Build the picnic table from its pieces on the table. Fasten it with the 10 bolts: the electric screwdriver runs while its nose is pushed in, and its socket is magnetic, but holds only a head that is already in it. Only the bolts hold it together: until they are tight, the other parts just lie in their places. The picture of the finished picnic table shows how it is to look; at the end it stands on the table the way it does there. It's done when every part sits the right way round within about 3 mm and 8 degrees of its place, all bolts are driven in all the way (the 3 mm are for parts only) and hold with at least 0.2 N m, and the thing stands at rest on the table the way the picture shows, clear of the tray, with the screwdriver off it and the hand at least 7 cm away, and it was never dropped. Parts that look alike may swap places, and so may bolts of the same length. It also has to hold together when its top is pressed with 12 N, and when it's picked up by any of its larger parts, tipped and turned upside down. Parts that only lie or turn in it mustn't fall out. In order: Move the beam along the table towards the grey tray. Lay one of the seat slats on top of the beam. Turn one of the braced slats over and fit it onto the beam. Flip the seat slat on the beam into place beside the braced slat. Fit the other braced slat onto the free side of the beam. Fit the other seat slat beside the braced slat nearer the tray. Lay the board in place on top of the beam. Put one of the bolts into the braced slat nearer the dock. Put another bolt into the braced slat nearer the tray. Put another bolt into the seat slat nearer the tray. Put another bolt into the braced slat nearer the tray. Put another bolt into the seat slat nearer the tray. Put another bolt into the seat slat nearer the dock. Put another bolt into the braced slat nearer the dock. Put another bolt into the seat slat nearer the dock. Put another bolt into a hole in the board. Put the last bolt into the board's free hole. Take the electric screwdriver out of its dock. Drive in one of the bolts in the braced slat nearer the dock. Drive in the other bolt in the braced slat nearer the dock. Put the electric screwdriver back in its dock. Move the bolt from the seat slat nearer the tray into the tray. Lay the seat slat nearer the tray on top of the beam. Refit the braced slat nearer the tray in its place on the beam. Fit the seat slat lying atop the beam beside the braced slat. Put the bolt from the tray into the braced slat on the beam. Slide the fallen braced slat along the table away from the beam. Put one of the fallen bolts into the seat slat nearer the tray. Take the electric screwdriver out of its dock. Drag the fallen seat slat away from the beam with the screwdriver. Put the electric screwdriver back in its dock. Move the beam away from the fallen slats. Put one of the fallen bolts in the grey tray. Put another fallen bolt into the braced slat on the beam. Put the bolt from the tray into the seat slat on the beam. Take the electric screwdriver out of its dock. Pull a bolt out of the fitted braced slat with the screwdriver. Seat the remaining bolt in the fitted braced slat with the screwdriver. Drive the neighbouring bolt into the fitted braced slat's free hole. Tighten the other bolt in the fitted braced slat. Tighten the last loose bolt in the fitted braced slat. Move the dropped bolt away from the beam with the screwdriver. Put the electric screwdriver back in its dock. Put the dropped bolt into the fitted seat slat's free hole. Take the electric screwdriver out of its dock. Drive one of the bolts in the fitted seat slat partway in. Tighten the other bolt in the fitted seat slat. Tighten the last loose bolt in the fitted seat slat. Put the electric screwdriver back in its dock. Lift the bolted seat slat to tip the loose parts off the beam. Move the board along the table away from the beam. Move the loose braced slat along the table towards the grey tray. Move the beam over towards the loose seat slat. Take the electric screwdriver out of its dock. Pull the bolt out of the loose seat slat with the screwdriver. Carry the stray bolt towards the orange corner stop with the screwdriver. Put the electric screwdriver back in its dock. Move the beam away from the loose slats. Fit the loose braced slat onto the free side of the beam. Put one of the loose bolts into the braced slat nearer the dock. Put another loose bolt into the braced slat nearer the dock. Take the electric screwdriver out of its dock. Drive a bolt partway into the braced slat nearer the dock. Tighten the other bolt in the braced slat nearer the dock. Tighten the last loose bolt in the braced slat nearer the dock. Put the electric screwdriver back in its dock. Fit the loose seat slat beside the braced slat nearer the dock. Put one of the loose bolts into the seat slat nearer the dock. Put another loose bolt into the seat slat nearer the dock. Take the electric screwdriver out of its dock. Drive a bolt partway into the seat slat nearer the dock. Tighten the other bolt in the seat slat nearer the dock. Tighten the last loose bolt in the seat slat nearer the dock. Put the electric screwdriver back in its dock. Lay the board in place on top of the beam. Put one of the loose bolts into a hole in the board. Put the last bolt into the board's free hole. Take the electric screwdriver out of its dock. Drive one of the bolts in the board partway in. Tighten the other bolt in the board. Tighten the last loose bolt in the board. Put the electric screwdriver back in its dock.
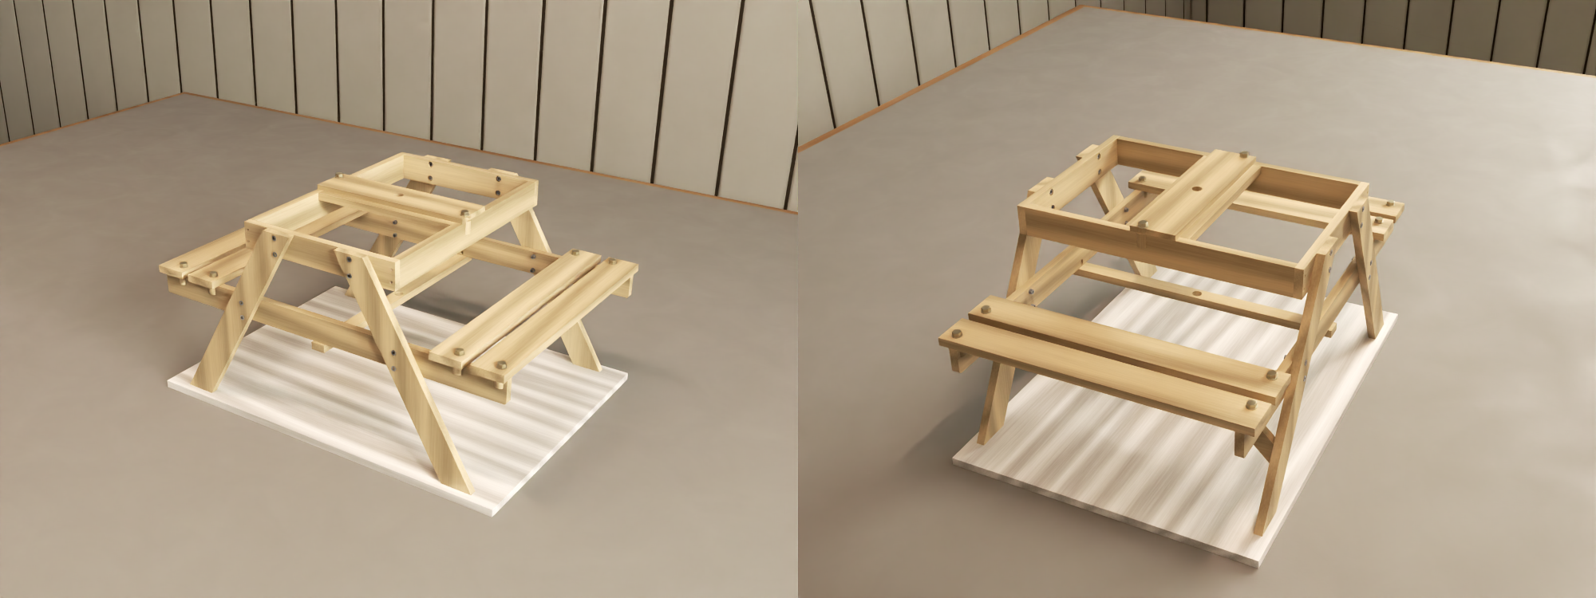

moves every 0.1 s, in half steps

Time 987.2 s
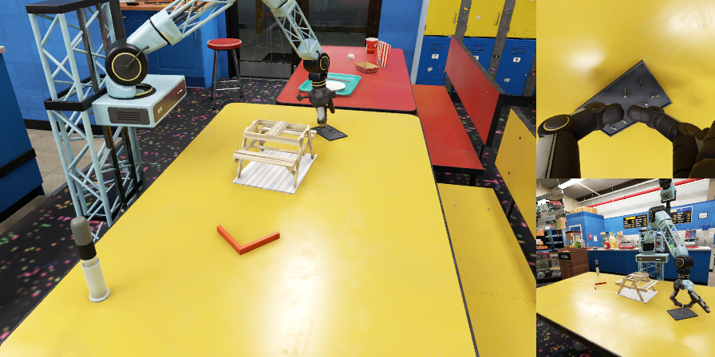C530 R559670677517599501521496598003t500486658i530624657m500512660r470624657e482516634

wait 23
R498502499
R496512500498498499500
R495522502
R495528502
R497526501499500502500
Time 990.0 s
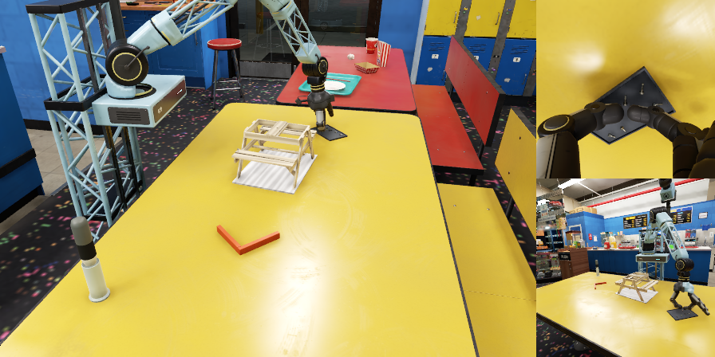C530 R558675677517599500520497598003t500486658i530624657m500512660r470624657e483518635

R498520499
R500512500
hold
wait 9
Rt500501500m500499500
Rt500504500m500496500
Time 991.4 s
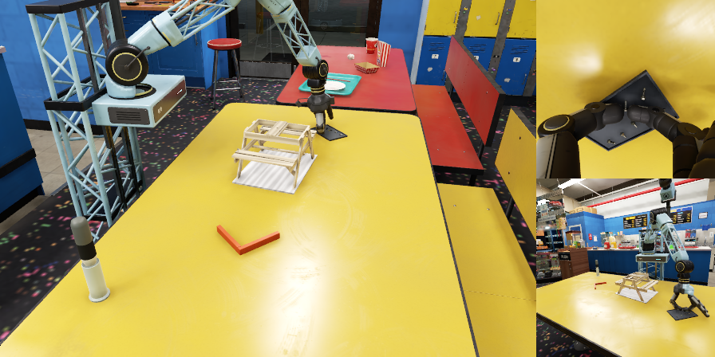C530 R558677677516599500520497598003t500486658i530624657m500512660r470624657e484521636

Rt500505500m500495500
R500496500m500495500
R500492500t500500499i500499501m500499499r500499501
R500488500i500497503r500497502
R500482500i500496503r500497503
